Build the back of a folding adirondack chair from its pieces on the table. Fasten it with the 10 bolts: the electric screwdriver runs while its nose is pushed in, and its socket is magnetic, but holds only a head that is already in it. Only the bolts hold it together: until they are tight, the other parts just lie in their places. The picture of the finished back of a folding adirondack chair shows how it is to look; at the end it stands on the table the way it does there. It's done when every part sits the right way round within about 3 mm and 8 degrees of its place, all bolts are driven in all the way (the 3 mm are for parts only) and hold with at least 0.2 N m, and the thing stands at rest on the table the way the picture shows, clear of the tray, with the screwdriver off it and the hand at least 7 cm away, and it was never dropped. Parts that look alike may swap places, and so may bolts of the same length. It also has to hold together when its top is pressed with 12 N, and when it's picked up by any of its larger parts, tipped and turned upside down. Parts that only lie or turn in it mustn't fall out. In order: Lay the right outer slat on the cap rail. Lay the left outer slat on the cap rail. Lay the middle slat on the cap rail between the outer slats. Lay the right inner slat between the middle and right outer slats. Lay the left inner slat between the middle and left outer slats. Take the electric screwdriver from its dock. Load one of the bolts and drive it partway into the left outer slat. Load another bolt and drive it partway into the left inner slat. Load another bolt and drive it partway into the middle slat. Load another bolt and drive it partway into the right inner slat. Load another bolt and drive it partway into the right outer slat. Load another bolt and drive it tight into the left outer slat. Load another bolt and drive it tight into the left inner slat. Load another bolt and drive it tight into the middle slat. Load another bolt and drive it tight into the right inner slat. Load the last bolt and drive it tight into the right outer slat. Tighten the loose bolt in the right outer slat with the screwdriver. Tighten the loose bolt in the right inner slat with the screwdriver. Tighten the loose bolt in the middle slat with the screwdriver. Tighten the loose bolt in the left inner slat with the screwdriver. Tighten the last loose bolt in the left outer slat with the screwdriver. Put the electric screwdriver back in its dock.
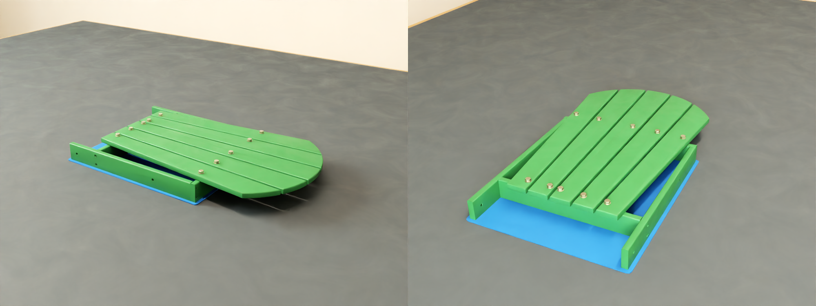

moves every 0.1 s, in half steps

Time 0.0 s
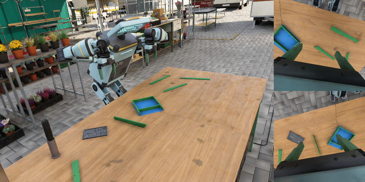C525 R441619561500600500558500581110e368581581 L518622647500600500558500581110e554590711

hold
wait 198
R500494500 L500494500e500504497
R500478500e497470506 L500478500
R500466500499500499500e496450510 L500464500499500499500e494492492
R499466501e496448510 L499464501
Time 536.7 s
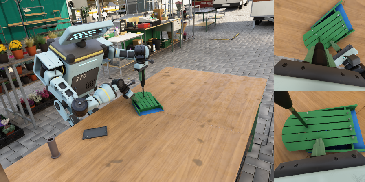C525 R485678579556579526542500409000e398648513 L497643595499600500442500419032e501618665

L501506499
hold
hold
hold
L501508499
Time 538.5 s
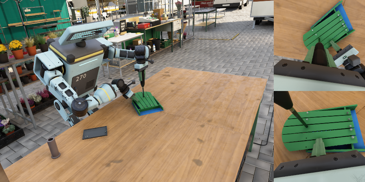C525 R485678579556579526542500409000e398648513 L497643595499600500442500419032e501618665

hold
hold
hold
hold
hold
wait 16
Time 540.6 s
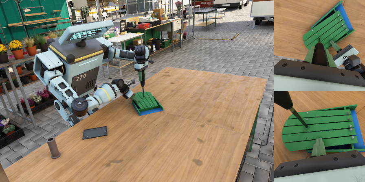C525 R485678579556579526542500409000e398648513 L497643595499600500442500419032e500620664

hold
hold
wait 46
L501506499
L501502499e502490507
R499502499 L501496499
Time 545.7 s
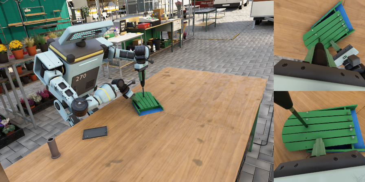C525 R485678579556579526542500409000e398648513 L497643594499600500442500419032e501619665

R499498499 L501490499e505478507
R499486499 L498482493497500503500e507470504
R497476494499500501500 L495470482493500507500e510464498
R482474481496498502500 L488460462487500518500e508462491
R469478466495496506514 L485460451484500526500e508460485
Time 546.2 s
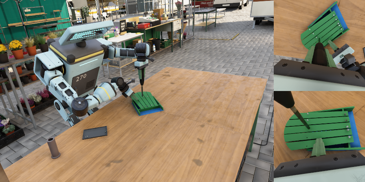C525 R483674577555580525542499409000e398646511 L496638591492600496442492419032e502612664

R456486447492494509509 L484456437480500534500e506462478
R444498433491492510500 L482458430478500539500e504478471
R438500428491492510500 L481458432478500536500
R433504425489492512500e449476440 L482466440480500534500
R434502424488492513500 L487472458486500525500
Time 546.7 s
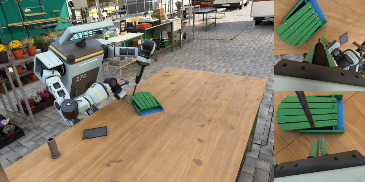C525 R468673560546586521548496412008e388641497 L491627573461589478450459423032e503607656

R436502425489492515500 L493482475492500515500
R433504425491492513500 L497492489496500507500
R433504425491492513500 L498496496
R434504427491490513500
R434502427491490513500
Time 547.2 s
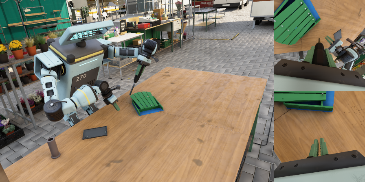C525 R450673539534593516556494417008e371634484 L490625570454585475454453425032e503608654

R434502427491492513500
R436504425489492515500
R434504424489490515500
R434502424491490513500e434462478
R433502425492492515500
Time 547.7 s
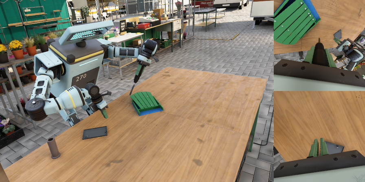C525 R433674519521597509563494423008e353625477 L490625570455585475454453425032e503608654

R434502424492492515500
R436502425492490515500
R436502425492490515500
R436502425494490513500
R436502425494492513500
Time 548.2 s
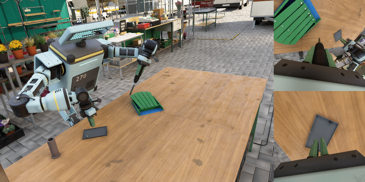C525 R415675498508600504571497429008e336617475 L490625570455585475454453425032e503608654

R443508435494492513500
R454516447493494510500
R469522466496496507500
R482524481
R494522492
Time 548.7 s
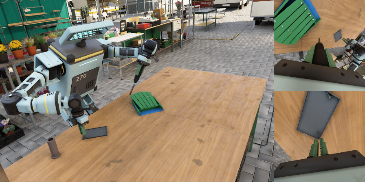C525 R404679486500600500574500433008e328615476 L490625570455585475454453425032e503608654

R499514499
R501508501
hold
hold
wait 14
R499500501500500500505
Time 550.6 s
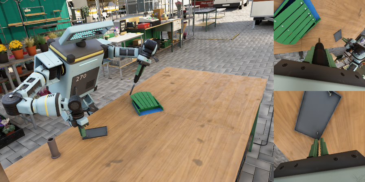C525 R404681486500600500574500433008e328615476 L490625570455585475454453425032e503608654

R502500504
R506502508
R512506514500500500497
R517512520e524506497
R518514522
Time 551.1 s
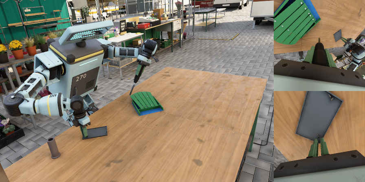C525 R406683489500600500574500433010e331617476 L490625570455585475453453425032e503608654

R515512516
R509514511
R504514504
R500512500
R499508499
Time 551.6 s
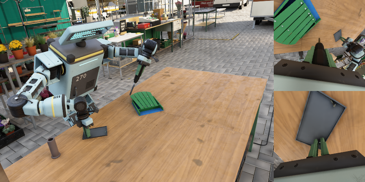C525 R408686491500600500574500433010e334619476 L490625570455585475454453425032e503608654

R500506500
hold
hold
R499500501500500500490
hold
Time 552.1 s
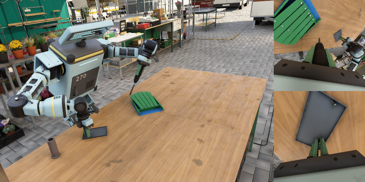C525 R408687491500600500574500433006e334619476 L490625570455585475454453425032e503608654

hold
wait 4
R501500501
R503498503
R506498508
R508498515
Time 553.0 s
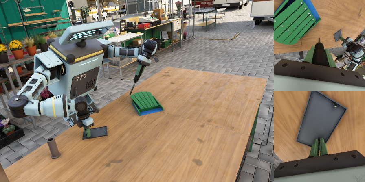C525 R409686493500600500574500433006e334619476 L490625570455585475454453425032e503608654

R509500517
R508500515
R506502511
R505502507
hold
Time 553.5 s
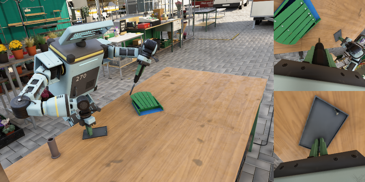C525 R411687496500600500574500433006e337621476 L490625570455585475454453425032e503608654

R500500500500500500514
R500500500500500500504
hold
hold
R499500499
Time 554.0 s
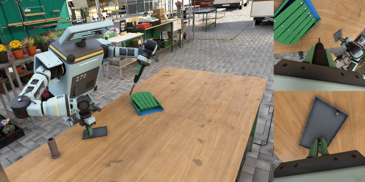C525 R411687496500600500574500433010e337621476 L490625570455585475454453425032e503608654

R496500496
R491500492
R488498489
R488498489
R490500488
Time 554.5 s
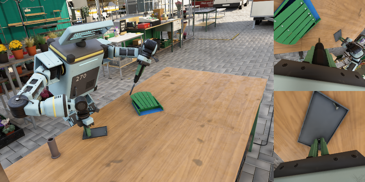C525 R408686493500600500574500433010e334620476 L490625570455585475454453425032e503608654

R492500490
R497500494
R499502499
hold
R500500500500500500490
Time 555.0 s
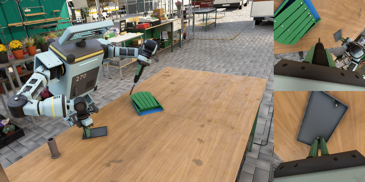C525 R408687492500600500574500433010e333619476 L490625570455585475454453425032e503608654

hold
hold
hold
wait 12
R497496500
R499490501
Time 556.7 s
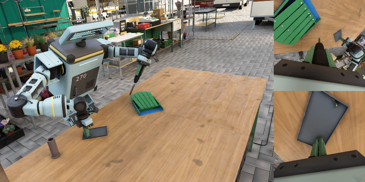C525 R408686492500600500574500433002e333619476 L490625570455585475454453425032e503608654

R500480500
R500470500
R500460500
R504456504
R512456514503500497500
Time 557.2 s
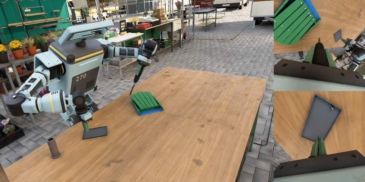C525 R408676493500600500574500433002e333616475 L490625570455585475454453425032e503608654

R524462527505504491500
R540472545509506484500
R555480561513508480500
R564486572516510477500e534514498
R569488576517512475500
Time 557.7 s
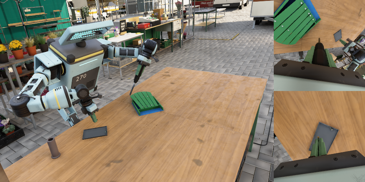C525 R420670506515598509569496428002e339618475 L490625570455585475454453425032e503608654

R569488576517512475500
R567486577517510475500
R567486577519510474500
R569486576520510475500
R569486576520510475500
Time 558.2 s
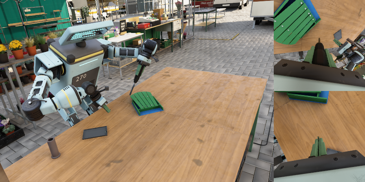C525 R441666529541588524559494420002e350626477 L490625570455585475453453425032e503608654

R569484576519510476500e546532518
R567484577520508475500
R566484573520508475500
R564486572520508478500
R561486566519508479500
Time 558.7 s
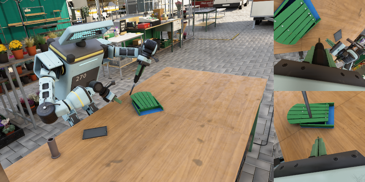C525 R459662549560572535552498415002e364637484 L490625570455585475453453425032e503608654

R555492558515506484500
R546498545511504488500
R534502531e529516518
R524506519503502497500
R515504511
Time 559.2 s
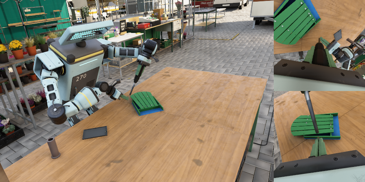C525 R469662558567564538549500413002e373644491 L490625570455585475454453425032e503608654

R507504504500500500500
hold
hold
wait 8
L497502500
L496506499
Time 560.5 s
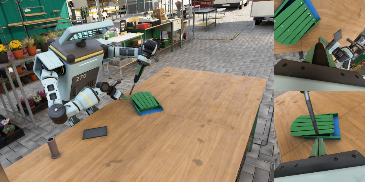C525 R470663559567565538549500413002e374645492 L490625570455585475454453425032e503608654

R500498500 L494508497
L494506497
L494506497
L494508497
L494508497
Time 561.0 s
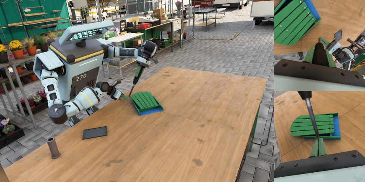C525 R469663559566565537549500413002e374644492 L488627569455585475454453425032e503609654

L494508497
hold
L497506497
hold
L496506499
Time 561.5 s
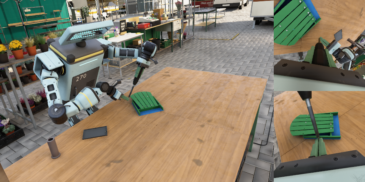C525 R469663558566566537549500413002e374644492 L488628569455585475453453425032e503610653

L494506500
L494506500
hold
L494506497
hold
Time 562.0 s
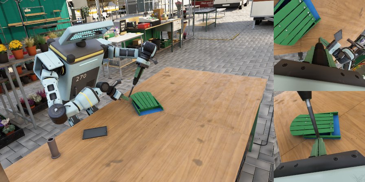C525 R469663558566566537549500413001e374644492 L488628569455585474454453425032e503610654

L494506497
hold
L497506497
L497506497
L497508497
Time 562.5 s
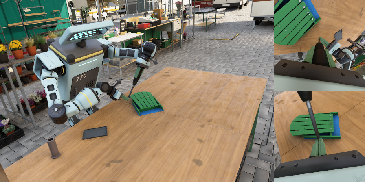C525 R469663558566566537549500413001e374644492 L487629568454585475454453425032e503610653

hold
L497506500
L499500501
L499498501
L499498501
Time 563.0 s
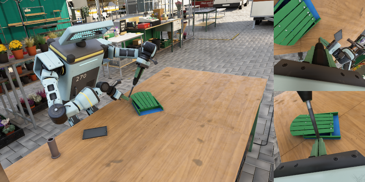C525 R469663558566565537549500413002e374644492 L488628569455585475454453425032e503610654

hold
hold
hold
Le497518492
hold
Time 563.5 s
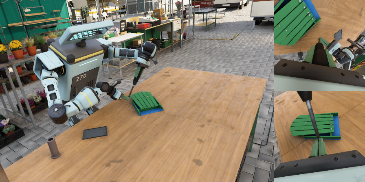C525 R469663559566565537549500413002e374644492 L488628569455585474454453425032e503611653

hold
hold
L496504499
L496506499
L497506497
L497506497
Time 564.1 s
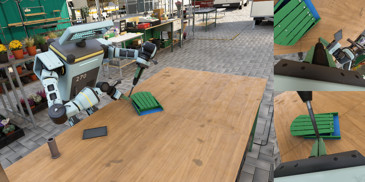C525 R469663559566565537549500413002e374644492 L488629569454585475454453425032e502612653

hold
L497506497
L497508497
L497508500
L496506502
hold
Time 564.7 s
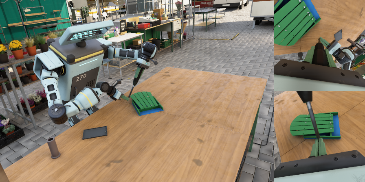C525 R469663558566566537549500413002e374644492 L488629569454585474454453425032e502613653

L494506500
L493506499
hold
L494504497
L494504497
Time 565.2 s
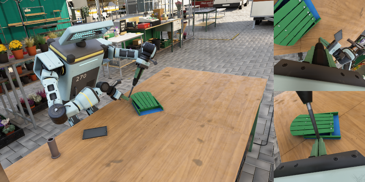C525 R469663559566566537549500413002e374644492 L487629569455585474454453425032e502613653

L494504495
L496506496
L496506496
L497506497
L497506497
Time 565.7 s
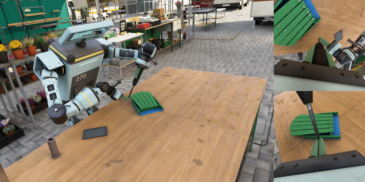C525 R469663558566566537549500413002e374644492 L487630568455586475454453425032e502613652

hold
L496506499
L496502502
L499496501
hold
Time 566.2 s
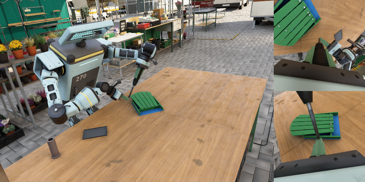C525 R469663559566565537549500413000e374644492 L487629569455585474454453425031e502613653

hold
hold
L497502500
Le497510497
hold
